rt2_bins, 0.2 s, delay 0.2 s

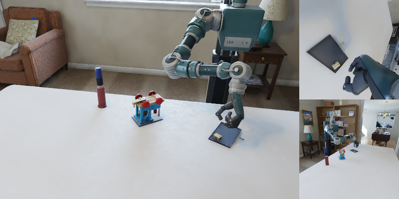R 579 -79 86, 19 -65 -74, 50 71 -49, 7, tips 18 30 107, 18 60 108, 6 44 74, -10 40 66, -21 39 60. Base. Camera 1399 -257 662, -85 -12 -51, -15 99 1

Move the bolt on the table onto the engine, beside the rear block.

0 126 140 127 145 138 159 255 128 131 125 129 122 124 128 128 126 128 128 126 128 128 126 128 128 128
